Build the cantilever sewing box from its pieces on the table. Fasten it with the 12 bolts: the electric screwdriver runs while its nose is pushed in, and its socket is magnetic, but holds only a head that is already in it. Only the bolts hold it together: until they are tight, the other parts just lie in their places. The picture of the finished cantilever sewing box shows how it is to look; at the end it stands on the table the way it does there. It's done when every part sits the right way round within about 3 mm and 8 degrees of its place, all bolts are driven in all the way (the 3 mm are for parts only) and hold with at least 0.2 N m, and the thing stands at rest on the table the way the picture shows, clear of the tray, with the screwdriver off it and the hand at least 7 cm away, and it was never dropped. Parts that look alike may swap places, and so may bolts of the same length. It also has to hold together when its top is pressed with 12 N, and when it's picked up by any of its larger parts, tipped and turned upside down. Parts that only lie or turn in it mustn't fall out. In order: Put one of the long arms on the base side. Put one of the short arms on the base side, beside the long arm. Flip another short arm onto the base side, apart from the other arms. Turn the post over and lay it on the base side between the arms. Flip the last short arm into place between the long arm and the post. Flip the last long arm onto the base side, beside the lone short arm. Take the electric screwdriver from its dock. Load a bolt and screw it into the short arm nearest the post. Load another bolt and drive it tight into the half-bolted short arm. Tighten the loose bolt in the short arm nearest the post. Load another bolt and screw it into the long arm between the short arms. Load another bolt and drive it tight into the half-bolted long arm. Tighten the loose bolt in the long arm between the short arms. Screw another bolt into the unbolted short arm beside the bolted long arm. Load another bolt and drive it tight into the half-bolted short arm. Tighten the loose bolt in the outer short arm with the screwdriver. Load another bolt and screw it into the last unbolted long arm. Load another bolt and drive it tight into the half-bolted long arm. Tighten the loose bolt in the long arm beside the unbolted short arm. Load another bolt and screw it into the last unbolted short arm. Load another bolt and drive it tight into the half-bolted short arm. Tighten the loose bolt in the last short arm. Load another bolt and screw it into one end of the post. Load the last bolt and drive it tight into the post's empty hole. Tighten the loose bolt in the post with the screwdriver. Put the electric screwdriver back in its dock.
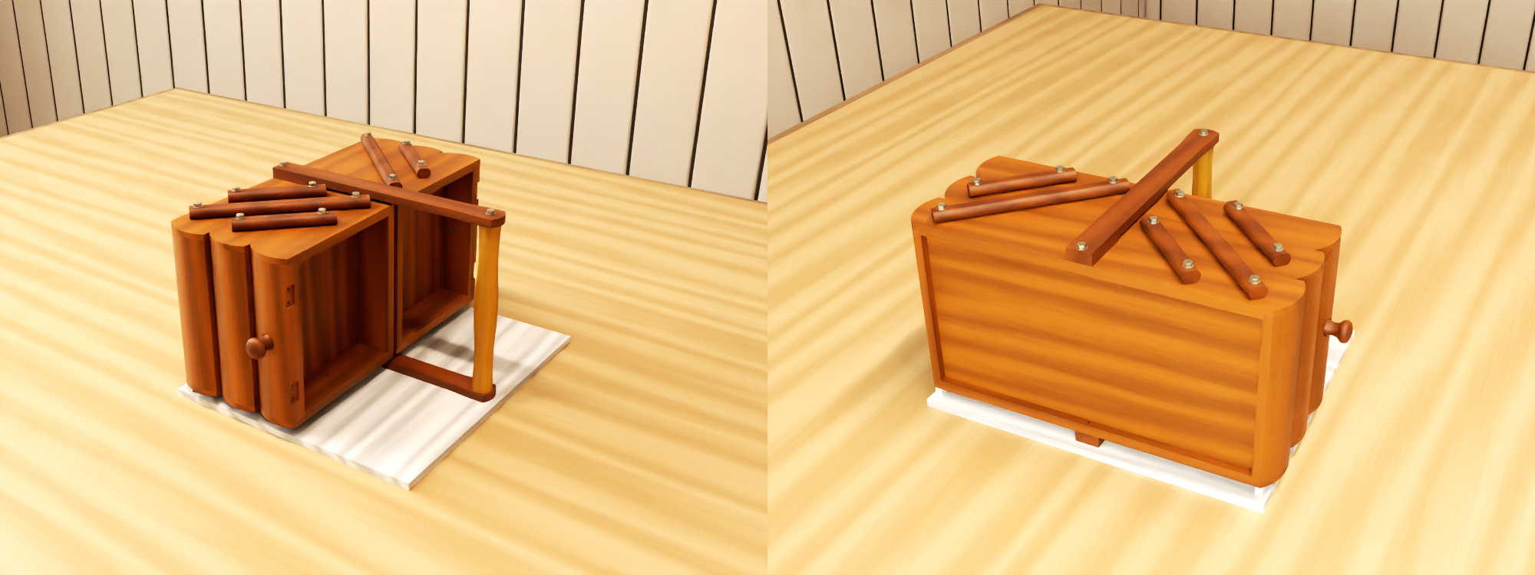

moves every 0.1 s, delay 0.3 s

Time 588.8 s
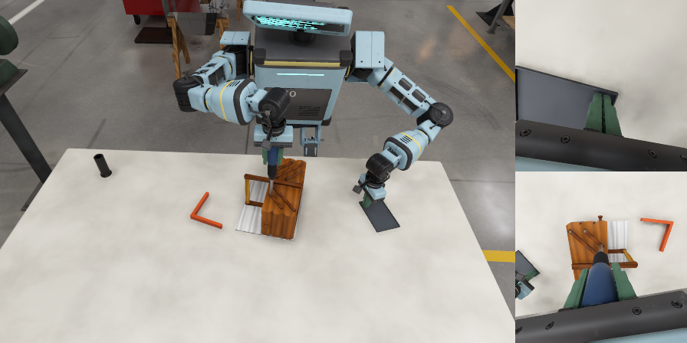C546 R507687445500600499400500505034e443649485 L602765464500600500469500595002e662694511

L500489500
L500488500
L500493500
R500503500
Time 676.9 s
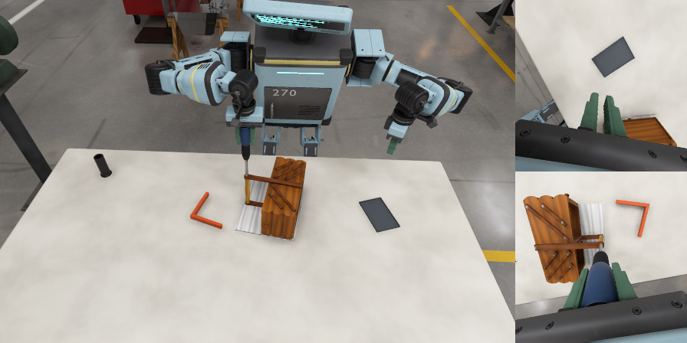C546 R486686468500600500400500505034e418645502 L609696468500600500446500416011e668669509

hold
hold
hold
R500504500
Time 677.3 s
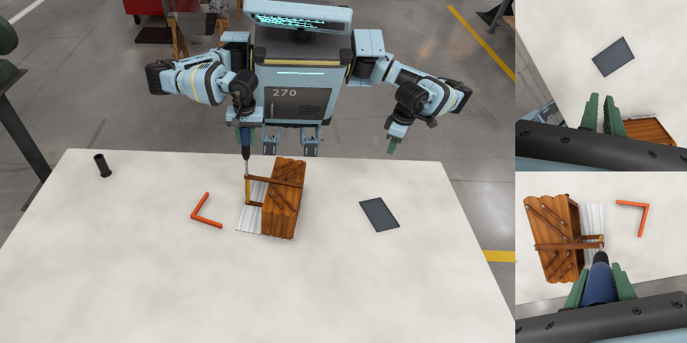C546 R486686468500600500400500505034e418645502 L609696468500600500446500416011e668669509

R500505500
hold
hold
hold
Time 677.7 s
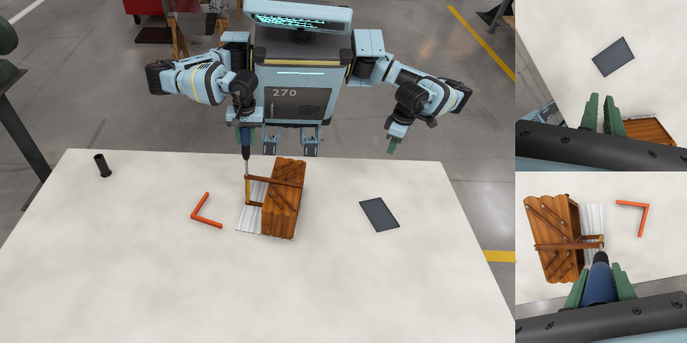C546 R486686468500600500400500505034e418645502 L609696468500600500446500416011e668669509

R500504500
hold
hold
hold
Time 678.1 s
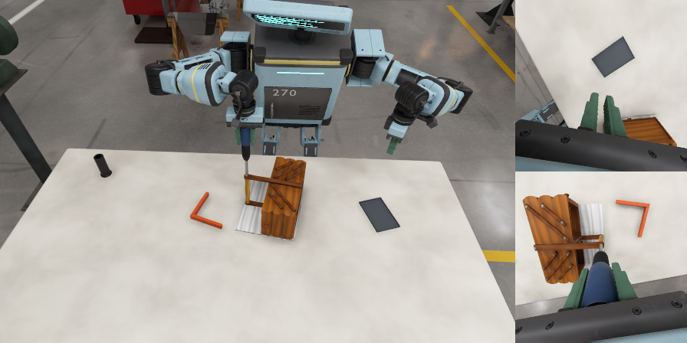C546 R486687468500600500400500505034e418645502 L609696468500600500446500416011e668669509

hold
R499504499
hold
hold
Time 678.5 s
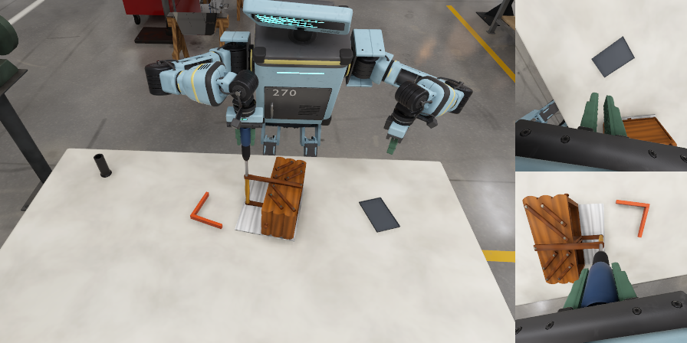C546 R486687468500600499400500505034e418646502 L609696468500600500446500416011e668669509

hold
hold
R500504500
hold
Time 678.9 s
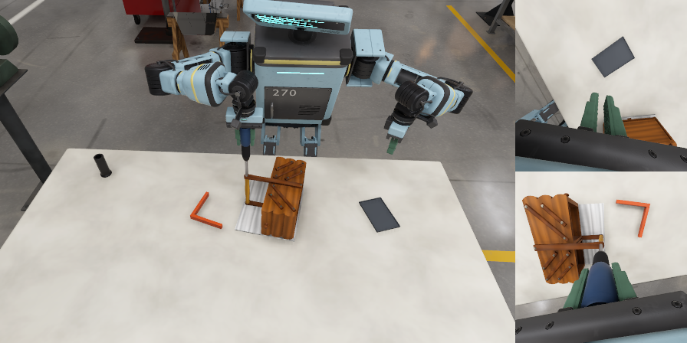C546 R486687468500600500400500505034e418646502 L609696468500600500446500416011e668669509

hold
hold
hold
hold
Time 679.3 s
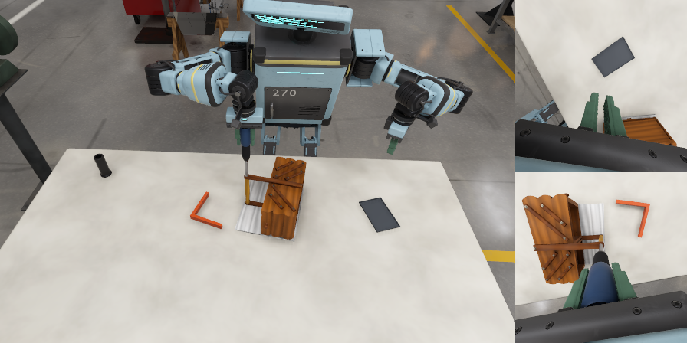C546 R486687468500600500400500505034e418646502 L609696468500600500446500416011e668669509

hold
hold
hold
hold
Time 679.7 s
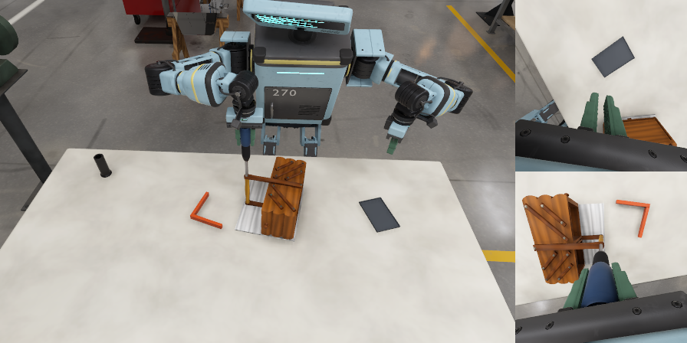C546 R486687468500600500400500505034e418646502 L609696468500600500446500416011e668669509

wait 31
R500503500
R500500500
R500497500
R500494500
R497490501
R491485503
R482487506
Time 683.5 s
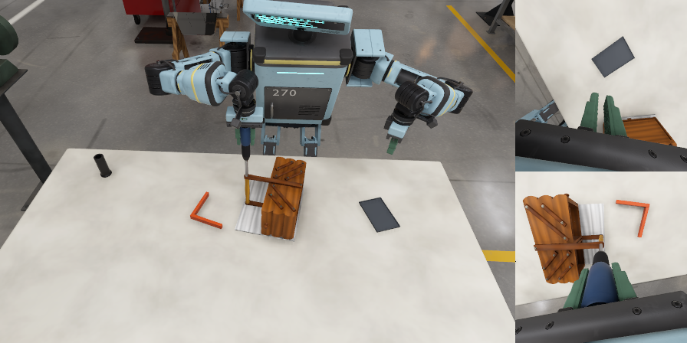C546 R486686468500600500400500505034e418645502 L609696468500600500446500416011e668669509

R469491509
R459494511
R453497513
R451499514e472506539
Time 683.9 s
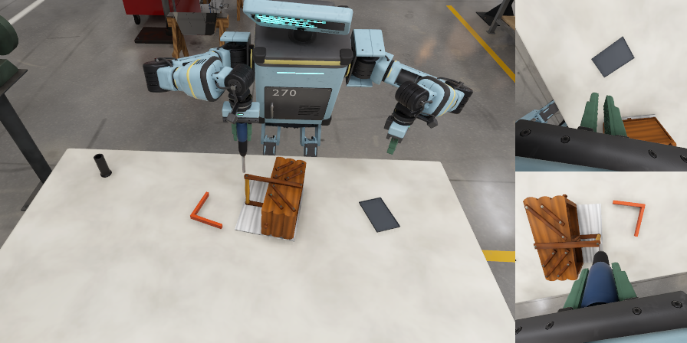C546 R482682469500600500400500505034e415644505 L609696468500600500446500416011e668669509

R450500514 Le500500500
R451500513e477507540
R451504513
R451498513
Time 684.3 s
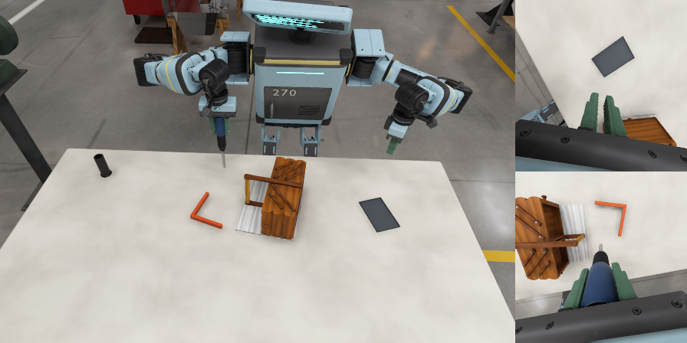C546 R462681474500600500400500505034e403647519 L609696468500600500446500416011e668668509

R451502514
R451502513
R451502513
R450503513
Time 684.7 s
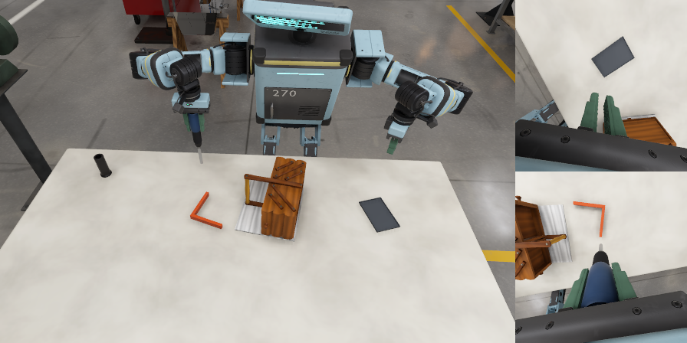C546 R441681480500600499400500505034e394651537 L609695468500600500446500416011e668669509

R451503514
R451503513
R451503513
R451503513
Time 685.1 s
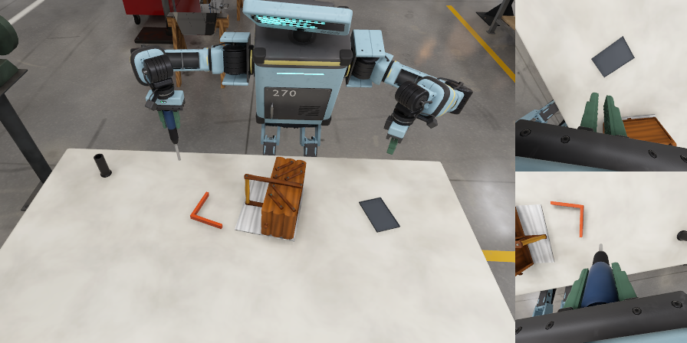C546 R419683486500600500400500505034e391656552 L609696467500600500446500416011e668669509

R451503513
R451504513
R450504513
R450503513
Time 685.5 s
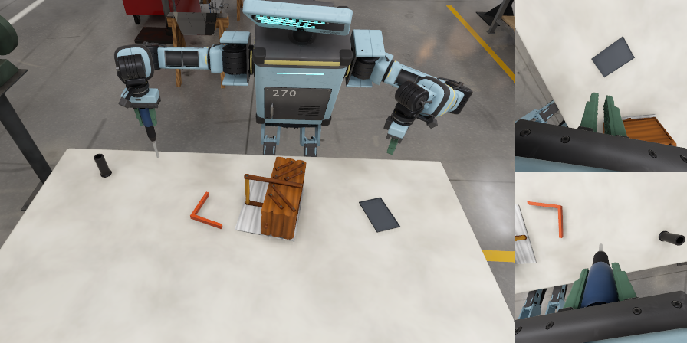C546 R398685492500600500400500505034e390658564 L609696468500600500446500416011e668669509

R451503513
R451504513
R451505513
R451505513
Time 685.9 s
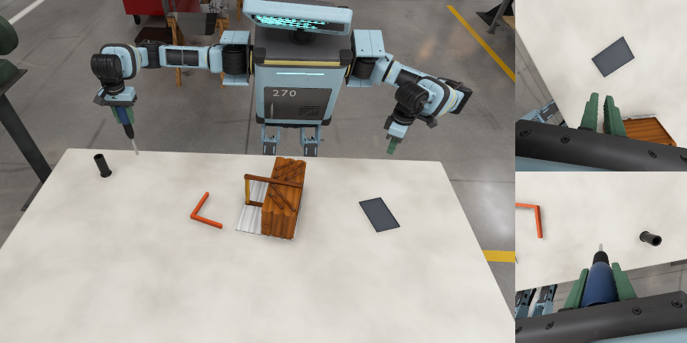C546 R376687498500600500400501505034e390659569 L609696468500600500446500416011e668669509

R451506513
R453507512
R456509510
R462510508
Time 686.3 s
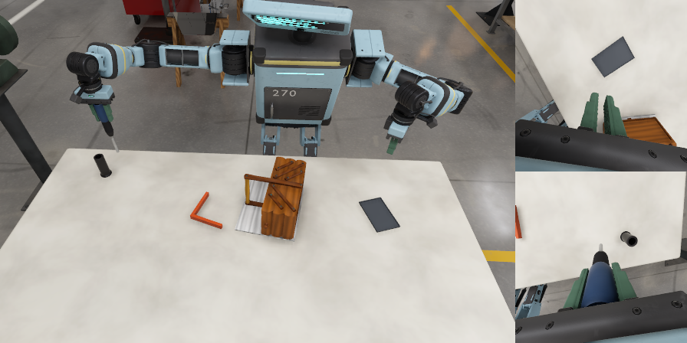C546 R355689504501600500400501505034e390658568 L609696468500600500446500416011e668669509

R473510506
R483509503
hold
R499500499
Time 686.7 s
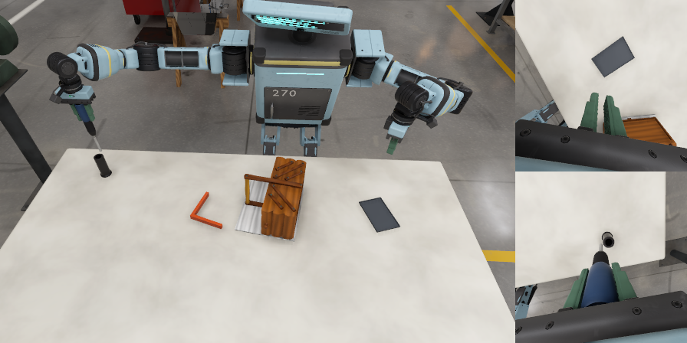C546 R335693509501600499400501505034e390658561 L609696468500600500446500416011e668669509

hold
hold
hold
hold
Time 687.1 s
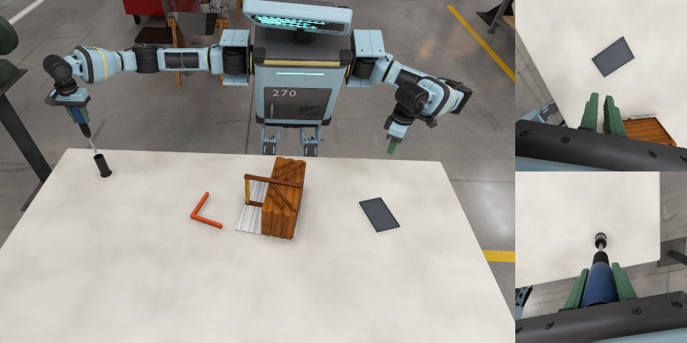C546 R331696510500600500400500505034e390658558 L609696468500600500446500416011e668669509

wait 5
R500505500
R501514500
R501522501
R500526501
R500528500
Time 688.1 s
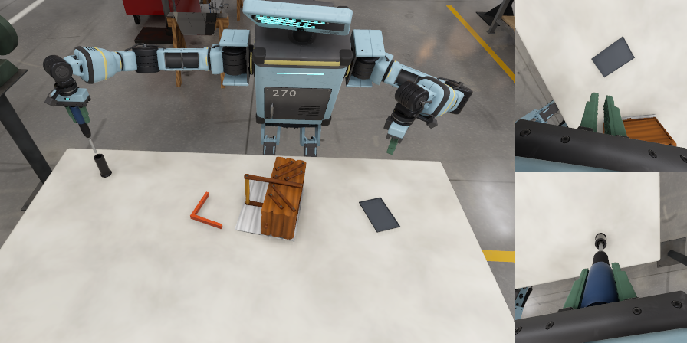C546 R331697510500600499400500505034e390658558 L609696468500600500446500416011e668669509

R501528500
R501527500
R500527501
R500526501
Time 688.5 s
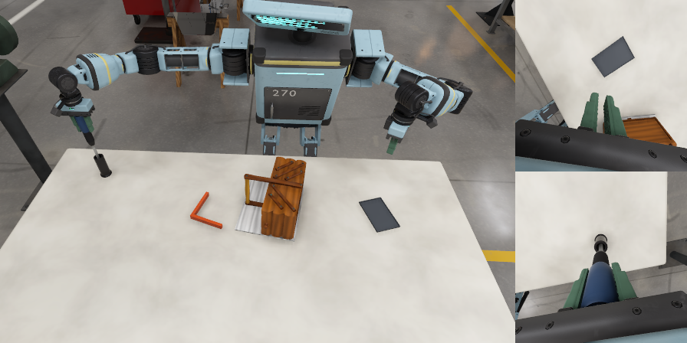C546 R331708510500600500400500505034e390659561 L609696468500600500446500416011e668669509

R500523501
R500515500
hold
hold
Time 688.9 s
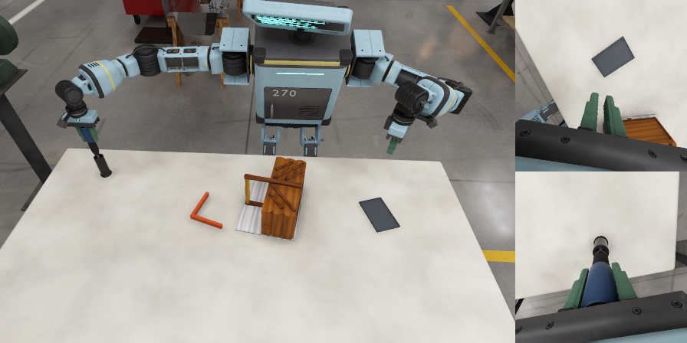C546 R331721510500600500400500505034e390661561 L609696468500600500446500416011e668669509

hold
hold
hold
R500500500
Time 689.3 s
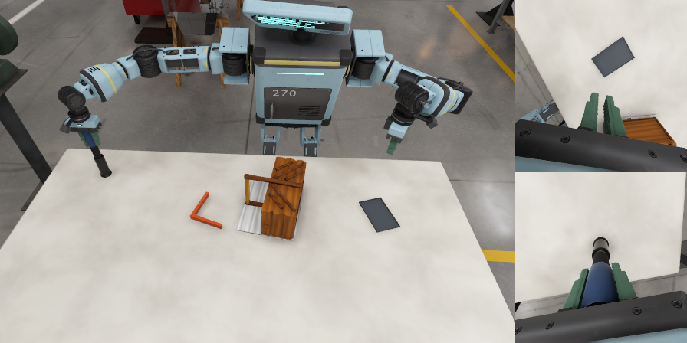C546 R331725510500600500400500505034e390661561 L609696468500600500446500416011e668669509

hold
R501501500
R501502500
R500502501
R500502500
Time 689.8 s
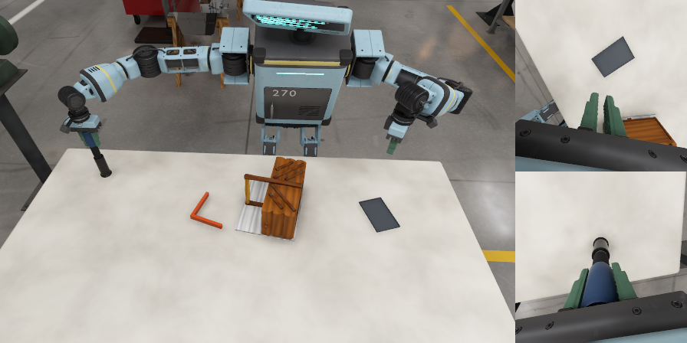C546 R331725510500600500400500505034e390661561 L609696468500600500446500416011e668669509

R500499500
hold
hold
hold
hold
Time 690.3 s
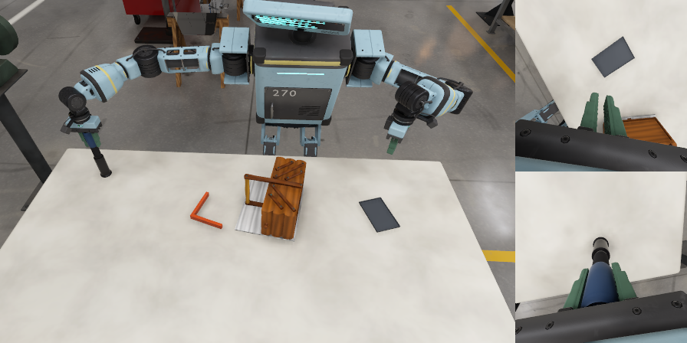C546 R331726511500600500400500505034e390661561 L609696468500600500446500416011e668669509

hold
hold
R501500500500500500522
hold
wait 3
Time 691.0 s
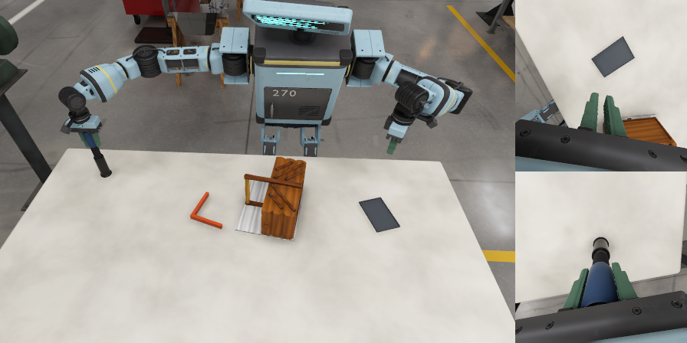C546 R331726511500600500400500505041e390661561 L609696468500600500446500416011e668669509

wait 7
R500498499
R500492499
R500485500
R500476500
R500469500
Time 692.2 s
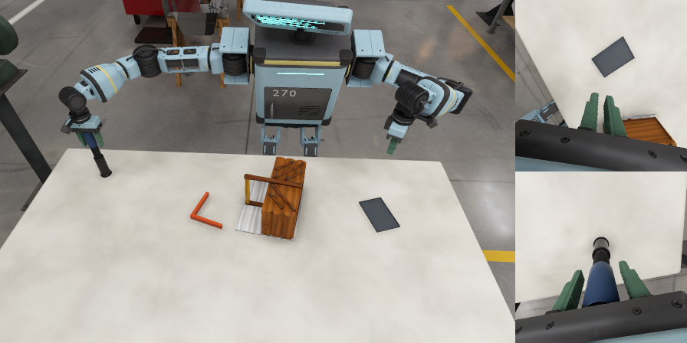C546 R332725511500600500400500505056e390661561 L609696468500600500446500416011e668669509

R500463500
R500462500
R500463499
R500468499
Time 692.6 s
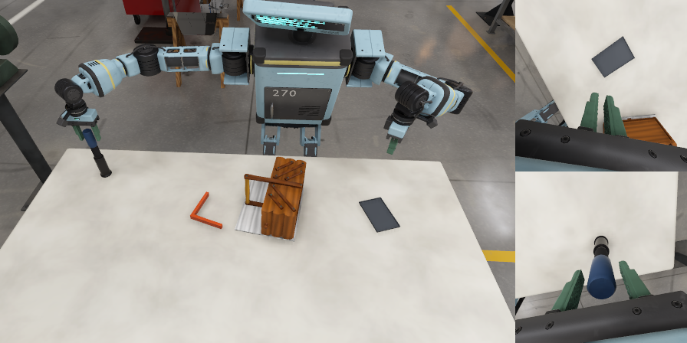C546 R331716510500600499400500505056e390660562 L609696468500600500446500416011e668669509

R500476500
R500483500
R500489500
R500494500
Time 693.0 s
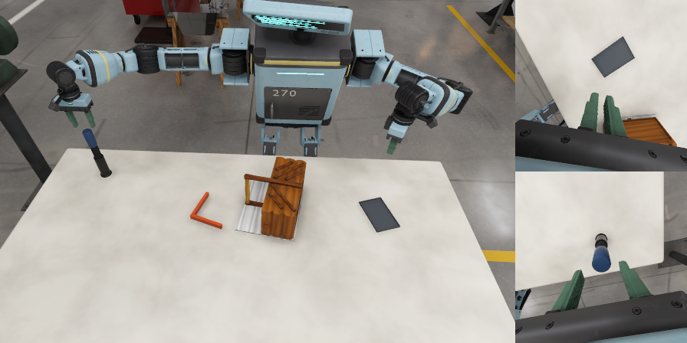C546 R331700510500600499400500505056e390658560 L609696468500600500446500416011e668669509

hold
hold
hold
hold
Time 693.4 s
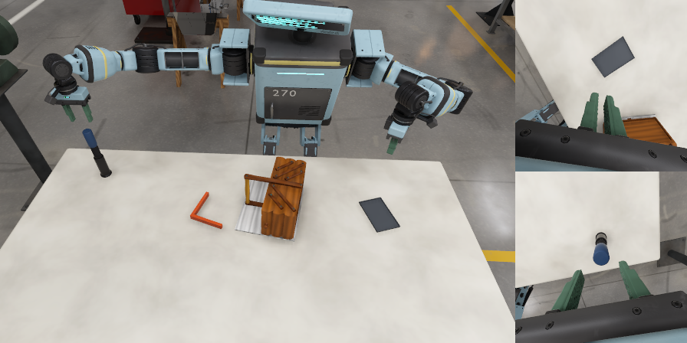C546 R331694510500600500400500505056e390658558 L609696468500600500446500416011e668669509

hold
hold
hold
hold
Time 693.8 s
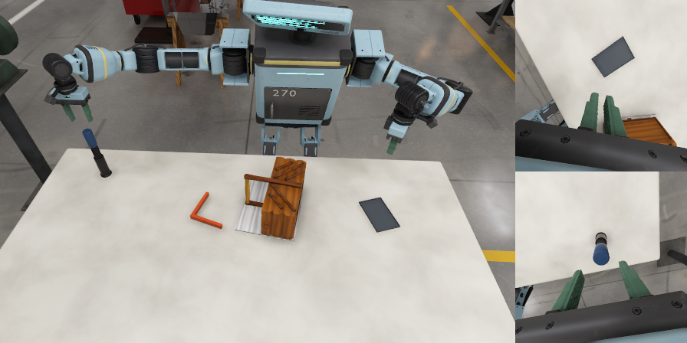C546 R331694510500600500400500505056e390658558 L609696468500600500446500416011e668669509

hold
hold
hold
hold
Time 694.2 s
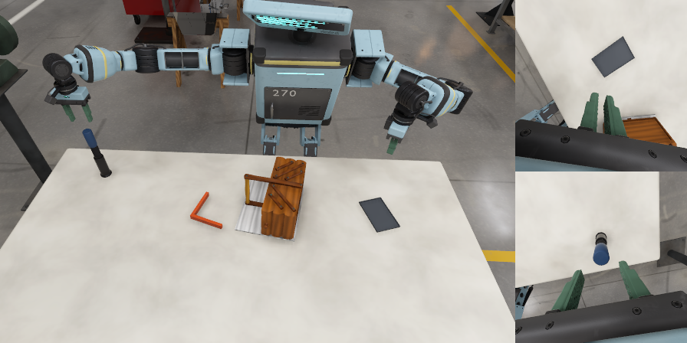C546 R331694510500600500400500505056e390658558 L609696468500600500446500416011e668669509

done
